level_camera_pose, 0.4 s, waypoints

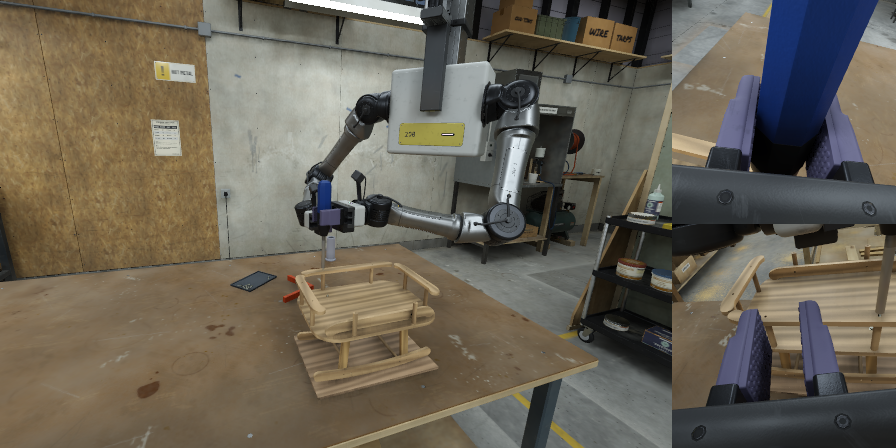R -1 242 918, 53 0 -85, -85 0 -53, 22. L -33 181 770, -87 -1 -49, -49 0 87, 32. Base. Camera 519, 1 25 97, 100 -3 0
R500560480553500415415500447022 L492545443413499451451500587032 B500500500

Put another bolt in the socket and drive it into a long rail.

L492546443413500451451500587020
